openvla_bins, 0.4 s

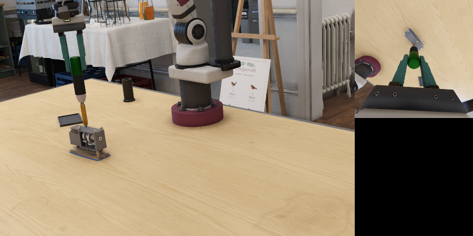R -278 -142 1367, 10 95 29, -99 11 0, 30. Camera 505, -9 -95 -30

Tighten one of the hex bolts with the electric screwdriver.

127 122 126 128 128 128 0
